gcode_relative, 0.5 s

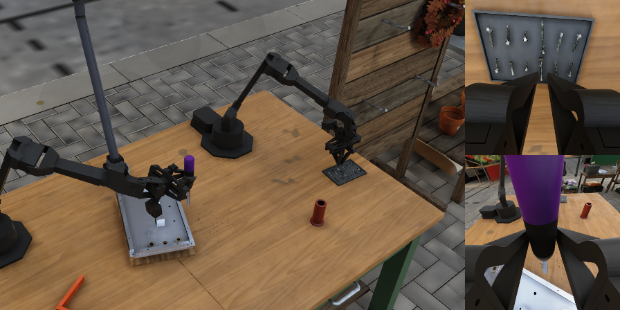R 364 57 1001, -11 94 -33, 99 11 0, 31. L 438 712 802, 1 0 -100, -10 -100 0, 12. Camera 1455 -764 2194, -58 52 -63, 63 77 7

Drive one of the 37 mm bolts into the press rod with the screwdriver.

T1 G91 G1 X0.1 Y0.4 Z0.3 A0.2 B0.0 C0.0 S21.1
T2 G91 G1 X-0.8 Y2.1 Z-9.9 A0.0 B0.6 C0.2 S11.9
